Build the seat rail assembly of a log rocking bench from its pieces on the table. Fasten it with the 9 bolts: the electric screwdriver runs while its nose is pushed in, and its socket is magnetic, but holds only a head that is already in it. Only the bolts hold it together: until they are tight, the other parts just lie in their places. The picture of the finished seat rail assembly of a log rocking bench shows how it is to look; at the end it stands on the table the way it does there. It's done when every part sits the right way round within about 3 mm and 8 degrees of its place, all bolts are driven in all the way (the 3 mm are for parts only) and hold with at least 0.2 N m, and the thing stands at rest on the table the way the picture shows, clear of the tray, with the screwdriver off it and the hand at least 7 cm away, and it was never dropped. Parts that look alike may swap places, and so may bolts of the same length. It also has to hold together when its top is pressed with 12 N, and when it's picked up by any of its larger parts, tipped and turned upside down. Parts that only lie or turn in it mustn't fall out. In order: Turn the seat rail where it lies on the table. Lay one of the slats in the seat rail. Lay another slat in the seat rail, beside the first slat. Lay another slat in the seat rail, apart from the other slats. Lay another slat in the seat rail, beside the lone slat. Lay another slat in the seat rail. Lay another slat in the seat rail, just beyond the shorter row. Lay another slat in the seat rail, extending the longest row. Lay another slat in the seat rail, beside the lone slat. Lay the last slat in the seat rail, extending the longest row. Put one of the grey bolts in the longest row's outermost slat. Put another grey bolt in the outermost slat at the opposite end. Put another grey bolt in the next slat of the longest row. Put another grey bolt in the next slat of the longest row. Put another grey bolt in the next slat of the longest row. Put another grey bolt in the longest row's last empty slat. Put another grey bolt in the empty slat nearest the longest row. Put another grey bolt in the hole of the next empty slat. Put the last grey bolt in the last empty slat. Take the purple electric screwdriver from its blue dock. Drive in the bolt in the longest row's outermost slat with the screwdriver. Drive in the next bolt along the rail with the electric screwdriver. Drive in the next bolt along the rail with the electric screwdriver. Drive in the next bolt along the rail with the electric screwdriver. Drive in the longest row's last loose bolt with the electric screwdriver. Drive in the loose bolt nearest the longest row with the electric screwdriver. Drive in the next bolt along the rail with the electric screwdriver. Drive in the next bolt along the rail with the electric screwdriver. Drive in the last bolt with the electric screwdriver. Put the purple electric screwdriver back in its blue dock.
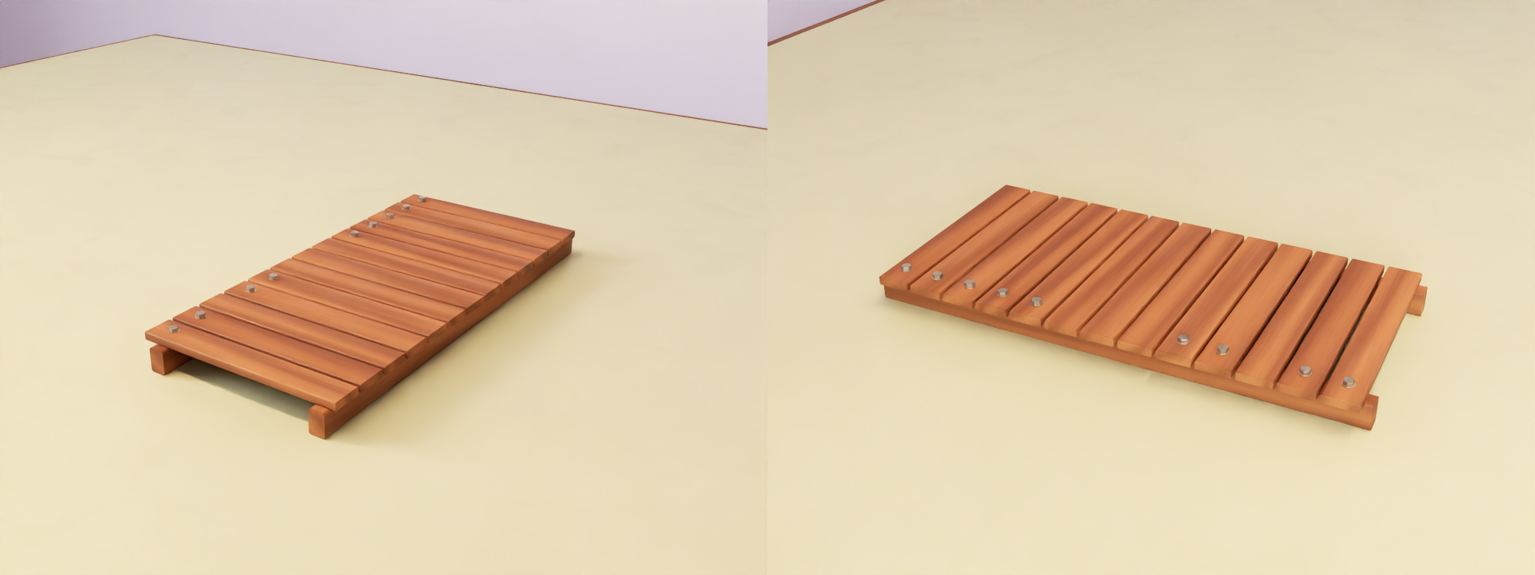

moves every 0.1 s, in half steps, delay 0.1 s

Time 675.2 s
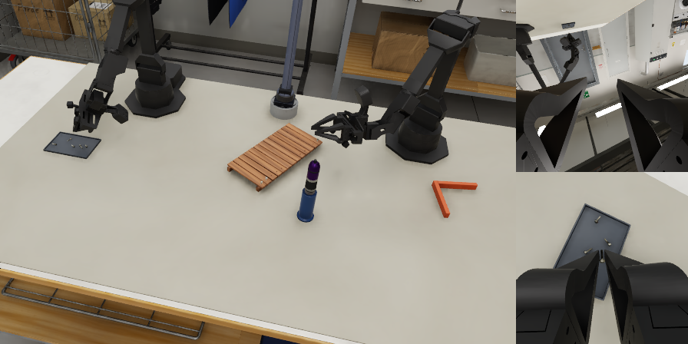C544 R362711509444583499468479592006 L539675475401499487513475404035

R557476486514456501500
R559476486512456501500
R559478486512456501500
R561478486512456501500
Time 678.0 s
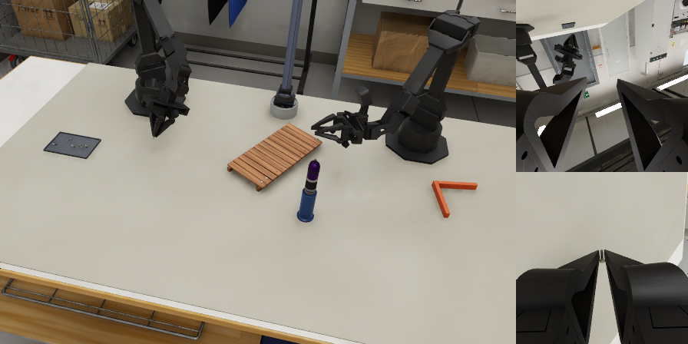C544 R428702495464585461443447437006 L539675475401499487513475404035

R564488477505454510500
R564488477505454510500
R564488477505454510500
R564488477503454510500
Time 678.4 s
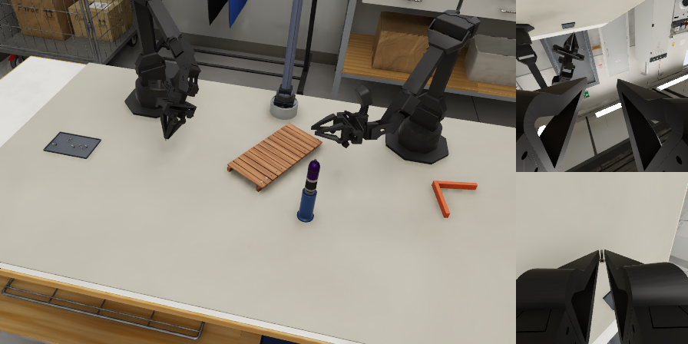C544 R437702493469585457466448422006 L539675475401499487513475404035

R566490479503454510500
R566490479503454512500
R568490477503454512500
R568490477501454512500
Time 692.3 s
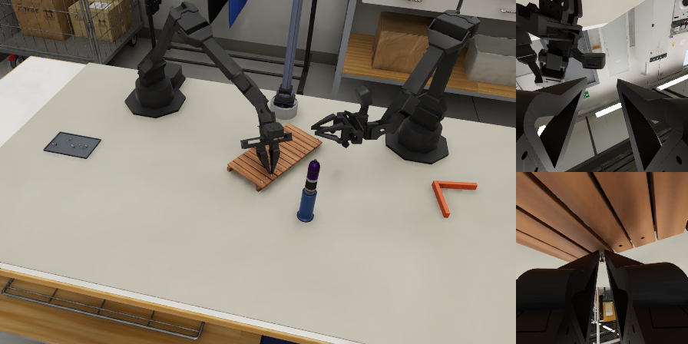C544 R514717475522580444593500536006 L539675475401499487513475404035

hold
hold
hold
hold
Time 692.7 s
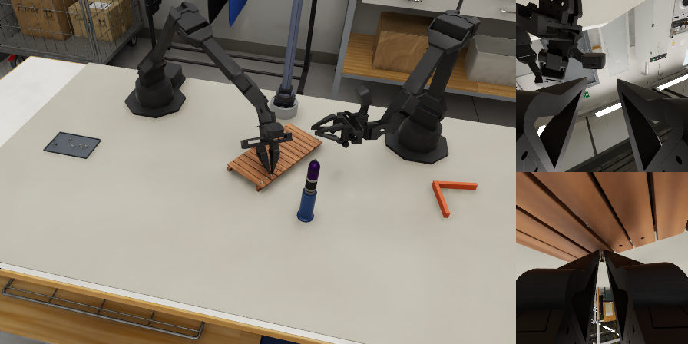C544 R514717475522580444593500536006 L539675475401499487513475404035

hold
hold
R502492498
R502494498
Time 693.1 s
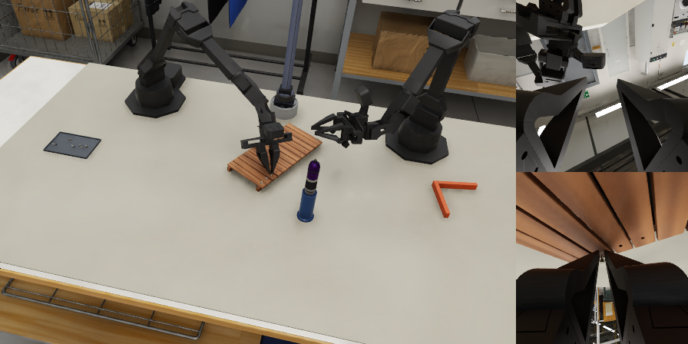C544 R514717475522580444593500536006 L539675475401499487513475404035

hold
R502494498
R502494498
hold
hold
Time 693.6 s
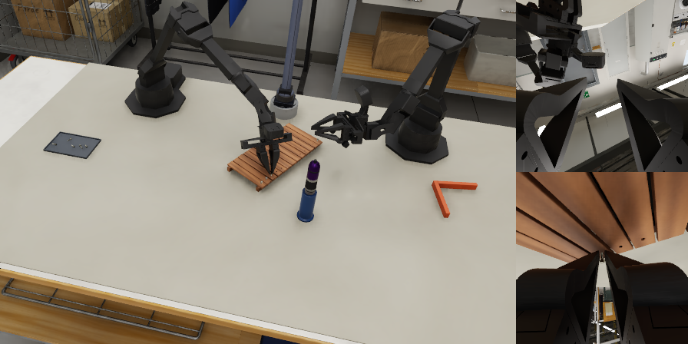C544 R514717475522580444593500536006 L539675475401499487513475404035

hold
hold
hold
hold
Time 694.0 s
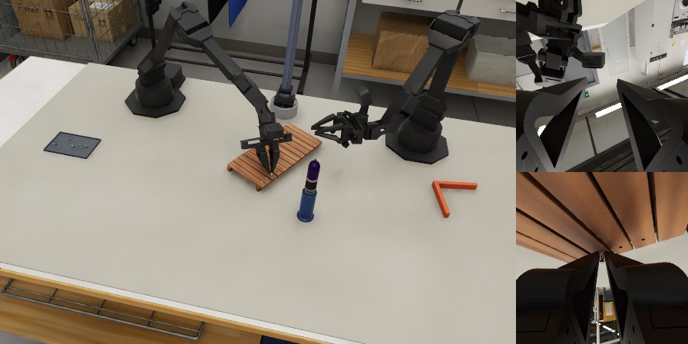C544 R514718475522580444593500536006 L539675475401499487513475404035

hold
hold
hold
hold
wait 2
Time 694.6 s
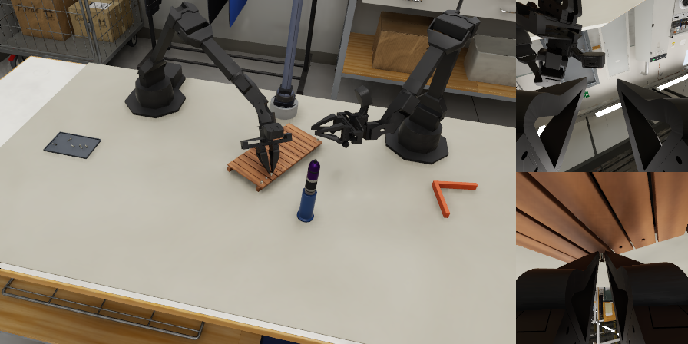C544 R514718475522580444593500536006 L539675475401499487513475404035

hold
hold
hold
hold
hold
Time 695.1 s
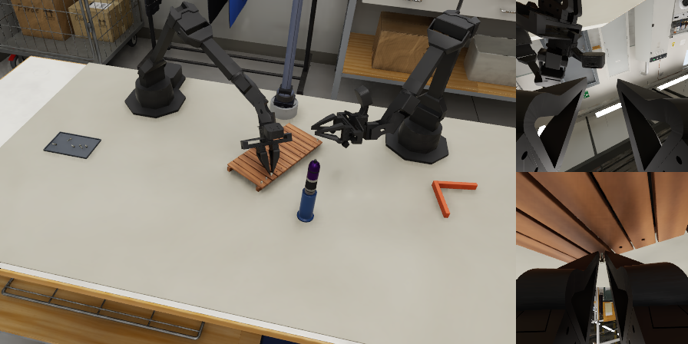C544 R514718475522580444593500536006 L539675475401499487513475404035

hold
hold
hold
hold
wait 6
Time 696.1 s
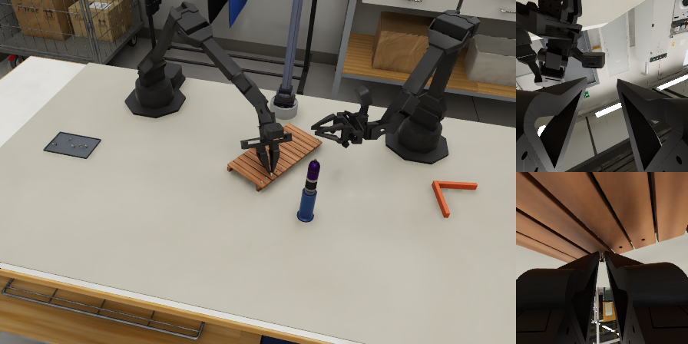C544 R514718475522580444593500536006 L539675475401499487513475404035

hold
hold
hold
hold
hold
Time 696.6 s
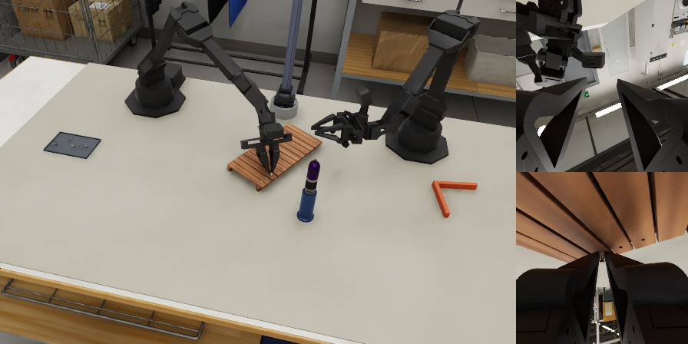C544 R514718475522580444593500536006 L539675475401499487513475404035

hold
hold
hold
hold
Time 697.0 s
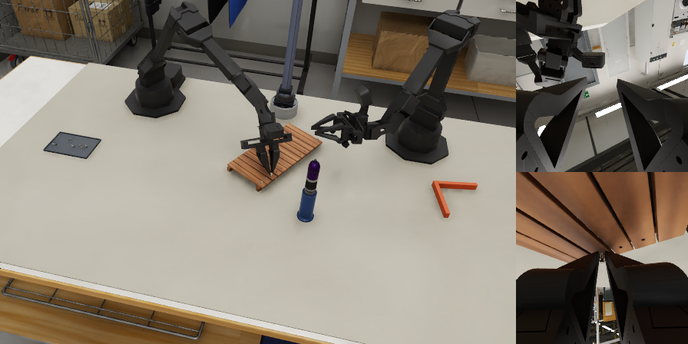C544 R514718475522580444593500536006 L539675475401499487513475404035

hold
hold
hold
hold
hold
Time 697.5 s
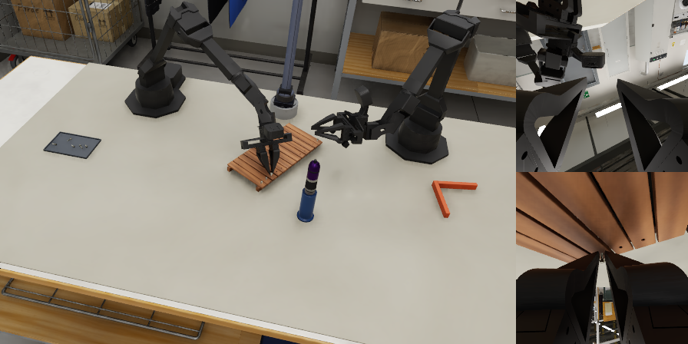C544 R514718475522580444593500536006 L539675475401499487513475404035

hold
hold
hold
hold
hold
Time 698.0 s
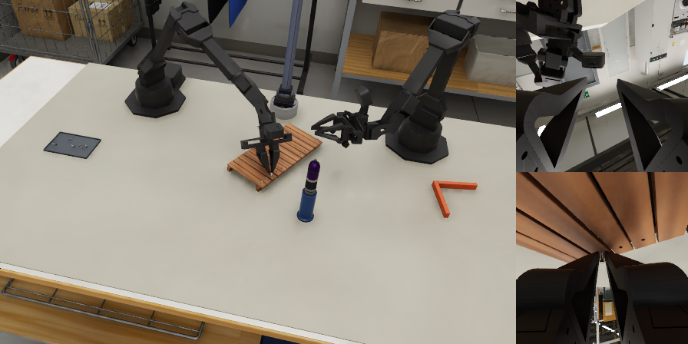C544 R514718475522580444593500536006 L539675475401499487513475404035

hold
hold
hold
hold
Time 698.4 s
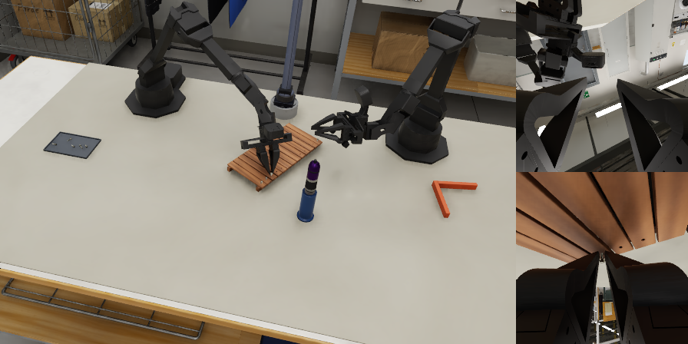C544 R514718475522580444593500536006 L539675475401499487513475404035

hold
hold
hold
hold
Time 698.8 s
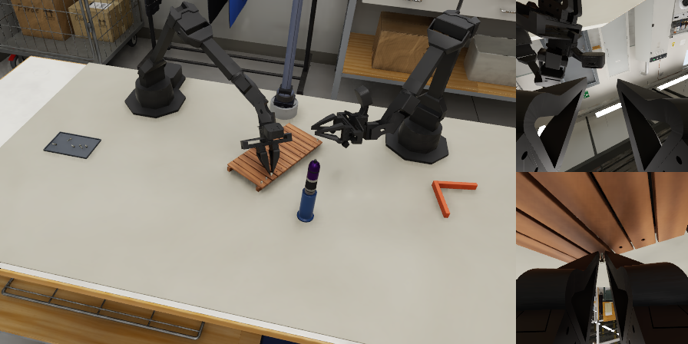C544 R514718475522580444593500536006 L539675475401499487513475404035

hold
hold
hold
hold
hold
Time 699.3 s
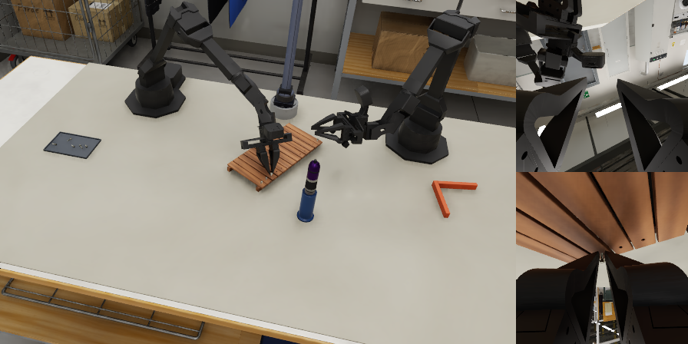C544 R514718475522580444593500536006 L539675475401499487513475404035

hold
hold
hold
hold
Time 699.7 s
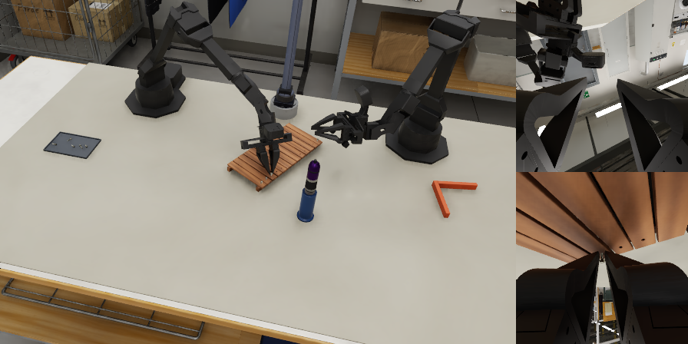C544 R514718475522580444593500536006 L539675475401499487513475404035

hold
hold
hold
hold
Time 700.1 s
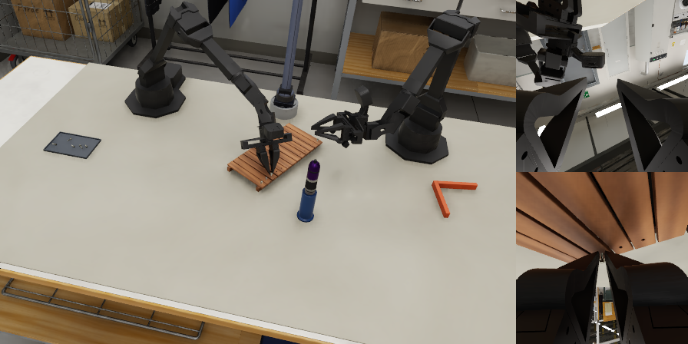C544 R514718475522580444593500536006 L539675475401499487513475404035

hold
hold
hold
hold
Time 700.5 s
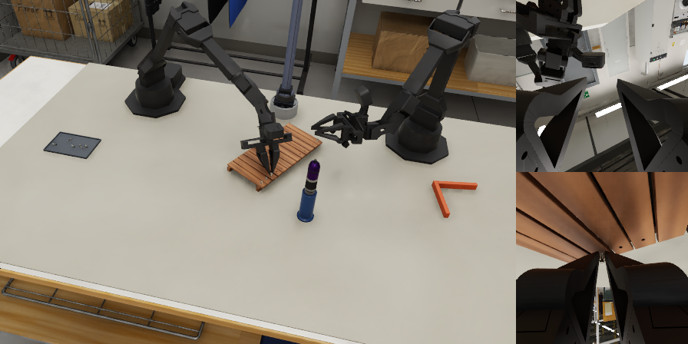C544 R514718475522580444593500536006 L539675475401499487513475404035

hold
hold
hold
hold
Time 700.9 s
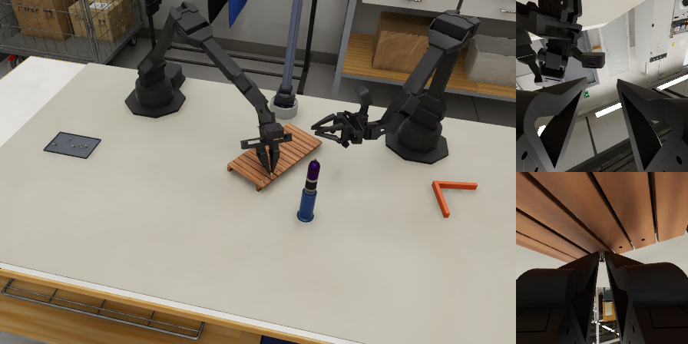C544 R514718475522580444593500536006 L539675475401499487513475404035

hold
hold
hold
hold
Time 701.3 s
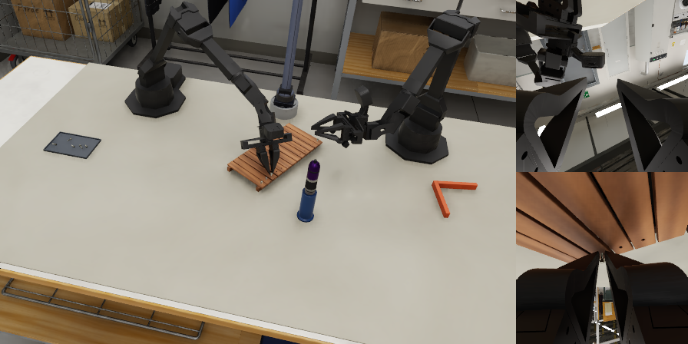C544 R514718475522580444593500536006 L539675475401499487513475404035

hold
hold
hold
hold
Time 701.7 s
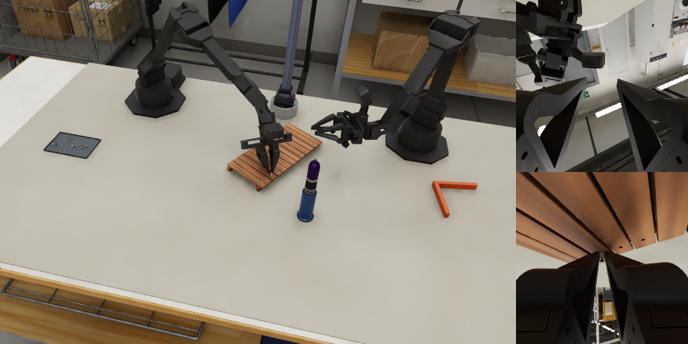C544 R514718475522580444593500536006 L539675475401499487513475404035

hold
hold
hold
hold
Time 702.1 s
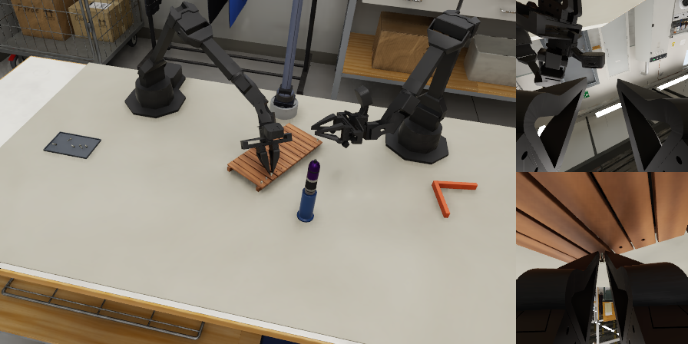C544 R514718475522580444593500536006 L539675475401499487513475404035

R504486498
R504482498498500496514
R504482498498500496507
hold
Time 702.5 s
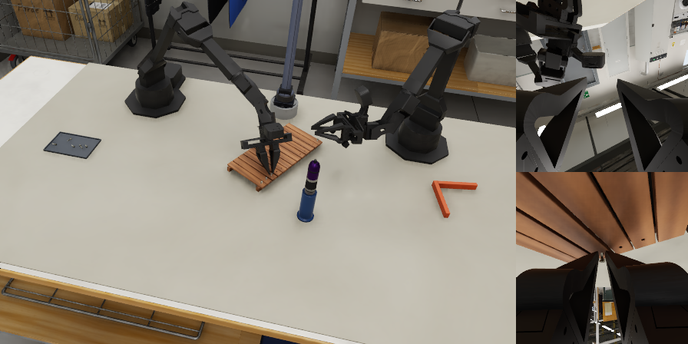C544 R514718475522580444593500536015 L539675475401499487513475404035

hold
R506476497
R510458495495500494500
R511442493495500492500
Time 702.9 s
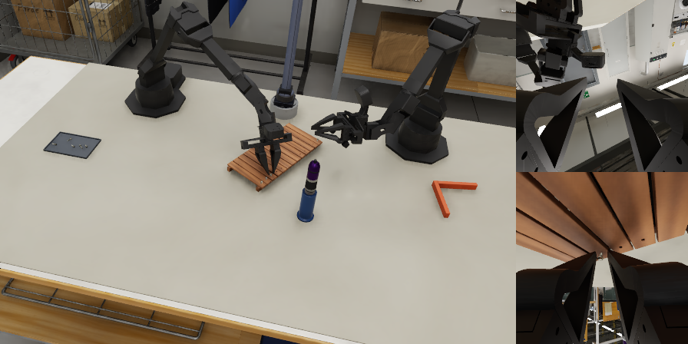C544 R514718475522580444593500536013 L539675475401499487513475404035

R509428493495502490500
R507416493495504488500
R495414492495510488500
R481420494499516488500
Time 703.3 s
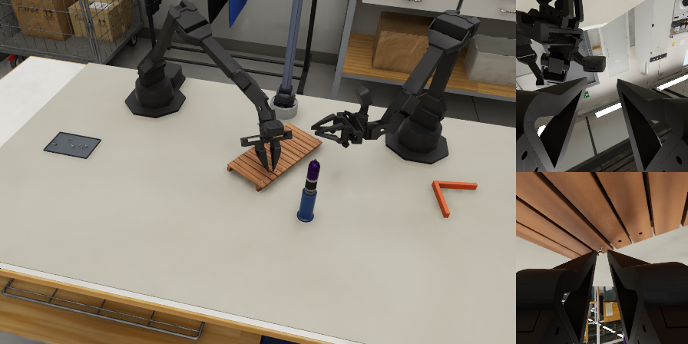C544 R514714475521580444594499534013 L539675475401499487513475404035

R468428497500526484500
R456436501502534482500
R448446503502540480500
R446454506502542480503
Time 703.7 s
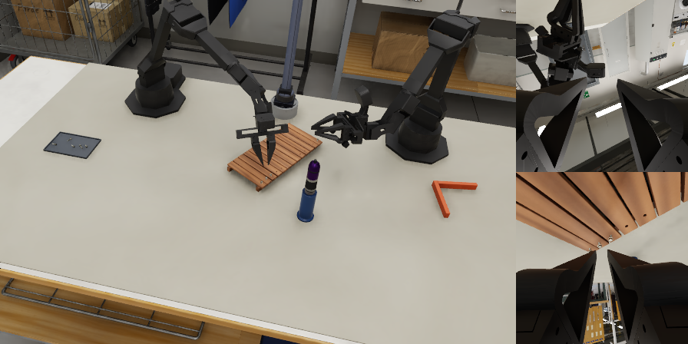C544 R508709476517581444598491518013 L539675475401499487513475404035

R445456508502542480500
R442458506502542480495
R442458506502544480500
R442458504500544480500
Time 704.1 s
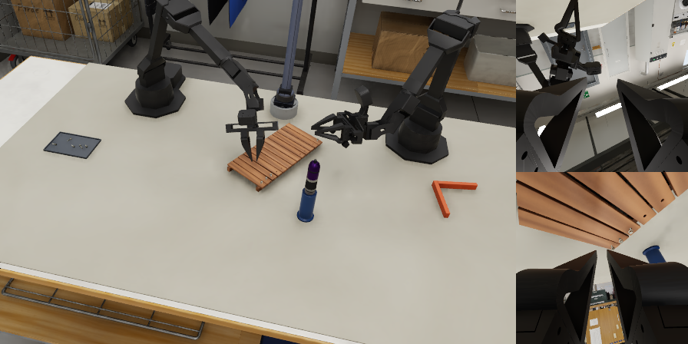C544 R500708478512582444598483496011 L539675475401499487513475404035

R442460506500544480500
R444460506500544480500
R442462506500544480500
R440462504498544480500
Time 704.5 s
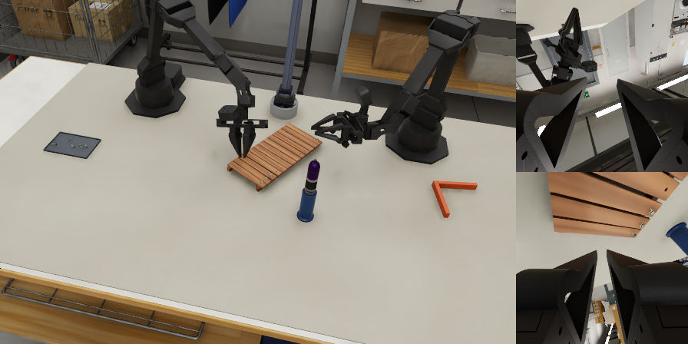C544 R490706480504583444591474467011 L539675475401499487513475404035

R438462504498544480500
R438464504498546482500
R440464504498546482500
R440466504496546482500
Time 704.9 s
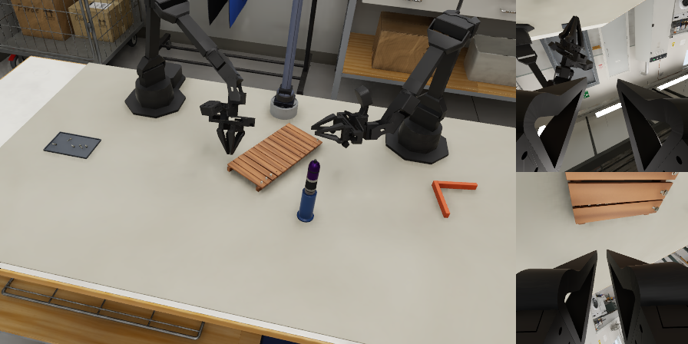C544 R480705482497584445576467445011 L539675475401499487513475404035

R442468506496544480500
R442472506496544480500
R442474506496544480500
R442474506494546481500
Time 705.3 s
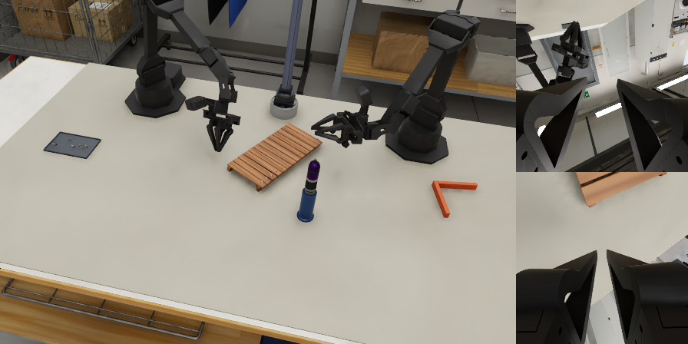C544 R471704483491584447557461427011 L539675475401499487513475404035

R443474508494546481500
R445474508494546483500
R443472508494546483500
R442474506492546483500
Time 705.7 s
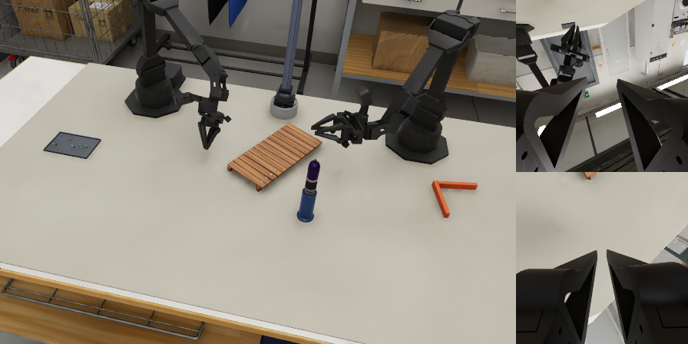C544 R463703485484585449532456416011 L539675475401499487513475404035

R440474506492546483500
R440476506492546483500
R441476508492546485500
R441478508492546485500
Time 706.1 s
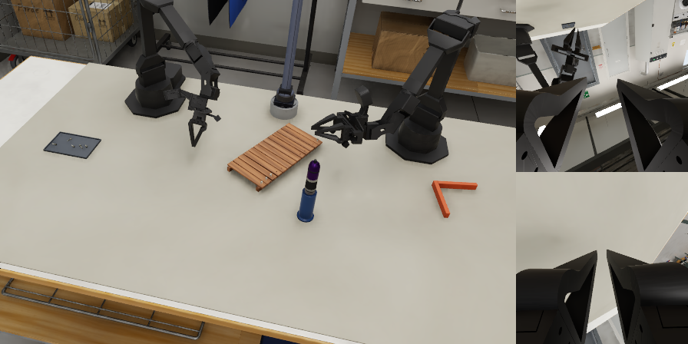C544 R453702487478585452505452412011 L539675475401499487513475404035

R441482508490546485500
R441482508490546485500
R441484508490546485500
R441484508488546485500
